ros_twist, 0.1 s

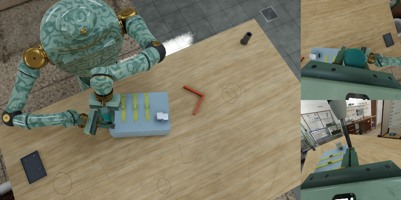R 552 -46 226, 57 82 -4, 82 -58 0, 3. L 560 -44 396, 41 -22 -88, -50 -86 -2, 33. Base. Camera 863 8 1384, -29 13 -95, 43 90 0

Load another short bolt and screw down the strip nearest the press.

right_twist: {linear: {x: 0.000, y: 0.000, z: 0.000}, angular: {x: 0.00, y: 0.00, z: 0.00}}
right_gripper: {position: 0.005}
left_twist: {linear: {x: -0.001, y: 0.001, z: -0.012}, angular: {x: 0.00, y: 0.00, z: 0.00}}
left_gripper: {position: 0.000}
cmd_vel: {linear: {x: 0.000, y: 0.000}, angular: {z: 0.00}}
